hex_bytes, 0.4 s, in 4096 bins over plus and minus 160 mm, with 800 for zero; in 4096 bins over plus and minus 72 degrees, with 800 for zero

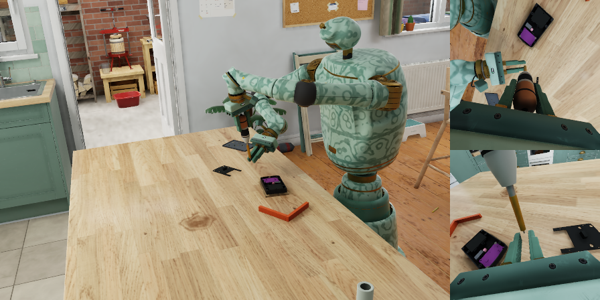R 72 721 1715, -59 49 -64, -73 0 68, 15. L 41 562 1682, 13 98 17, -83 21 -52, 35. Base. Camera 1566, -2 37 93, 100 6 0

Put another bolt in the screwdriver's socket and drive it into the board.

7FC7FB7CA800800800DC57F77F27D2800800800FF4800800800
